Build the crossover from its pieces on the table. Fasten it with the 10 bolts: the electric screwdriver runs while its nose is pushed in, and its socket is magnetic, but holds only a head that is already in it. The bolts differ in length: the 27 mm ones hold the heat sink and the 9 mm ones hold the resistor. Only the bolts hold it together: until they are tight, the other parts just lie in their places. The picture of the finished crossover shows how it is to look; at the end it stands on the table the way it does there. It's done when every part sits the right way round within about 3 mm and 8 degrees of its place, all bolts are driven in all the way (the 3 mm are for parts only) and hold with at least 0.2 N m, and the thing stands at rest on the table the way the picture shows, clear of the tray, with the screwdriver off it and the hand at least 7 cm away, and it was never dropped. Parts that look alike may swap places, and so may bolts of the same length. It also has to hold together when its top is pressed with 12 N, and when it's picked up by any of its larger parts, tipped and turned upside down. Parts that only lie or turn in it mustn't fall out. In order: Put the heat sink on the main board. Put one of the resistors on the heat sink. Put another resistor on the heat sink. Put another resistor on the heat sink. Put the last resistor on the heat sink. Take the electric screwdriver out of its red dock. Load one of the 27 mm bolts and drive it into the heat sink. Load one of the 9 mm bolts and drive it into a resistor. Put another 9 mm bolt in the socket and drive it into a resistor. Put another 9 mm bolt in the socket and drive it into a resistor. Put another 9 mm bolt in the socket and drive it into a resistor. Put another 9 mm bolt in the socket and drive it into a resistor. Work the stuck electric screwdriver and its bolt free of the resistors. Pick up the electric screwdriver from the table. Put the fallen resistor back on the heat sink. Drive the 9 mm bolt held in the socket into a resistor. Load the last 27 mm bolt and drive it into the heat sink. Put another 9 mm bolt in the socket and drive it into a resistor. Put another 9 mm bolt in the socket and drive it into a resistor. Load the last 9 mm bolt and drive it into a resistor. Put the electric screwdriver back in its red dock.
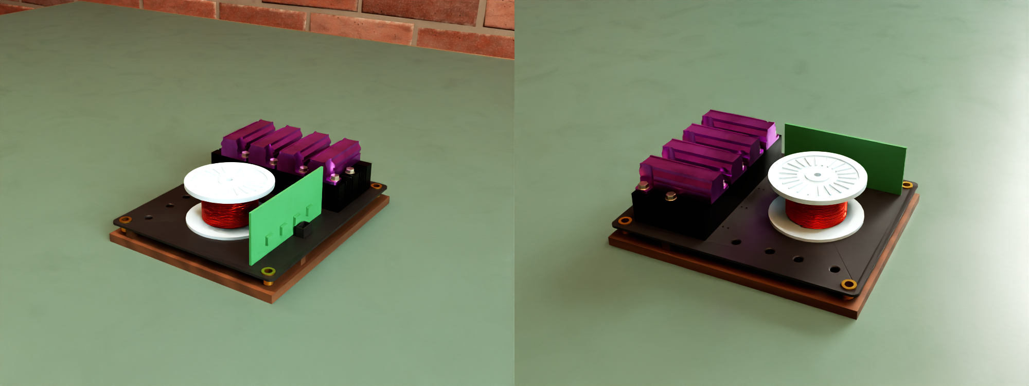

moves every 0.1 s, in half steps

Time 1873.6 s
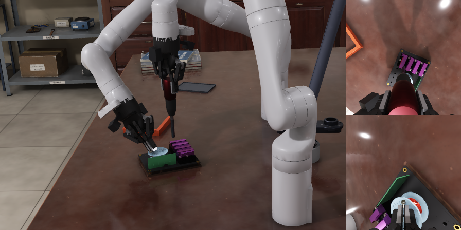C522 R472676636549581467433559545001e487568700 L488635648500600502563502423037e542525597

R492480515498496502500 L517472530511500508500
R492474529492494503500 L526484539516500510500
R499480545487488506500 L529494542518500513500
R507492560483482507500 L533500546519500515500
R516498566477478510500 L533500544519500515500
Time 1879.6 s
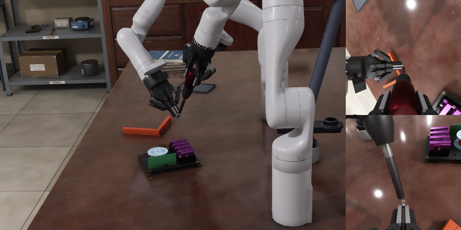C522 R491675700547569445415520451001e503566771 L505638679470586541556550434037e559521592

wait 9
R500498498
R501496494
R503494491
R503492493
R501492496
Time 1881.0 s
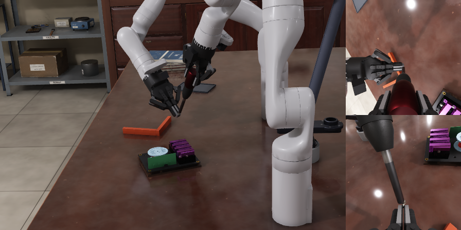C522 R491674699547569445415520452001e503565770 L505638679470586541556550434037e559521592

hold
R504494497
R504496499
R506496501
R506496501 L498502500500502500500
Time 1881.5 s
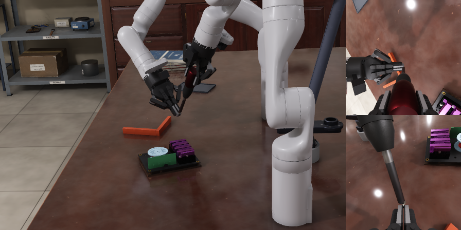C522 R492674699547569445415520452001e503564770 L506638679470586541556550434037e559521591

R504496499495496505500 L496502501497512507500
R500496498490490512500 L496502503492524513500
R499496496486488514500 L498500502488532516500
R499496496486488514500 L498502500488534516500
R499498496488490514500 L498502500490536516500
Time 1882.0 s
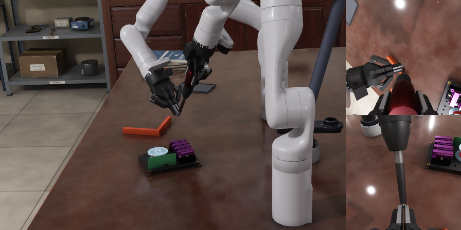C522 R492673699544569443418506443001e506565774 L505638679470586541532549419037e557521591

R499496496490492512500 L498502500489536518500
R501496496493494507500 L498500500488534516500
L498502500489534518500
L498502500489534518500
R500498498 L498502502489534518500
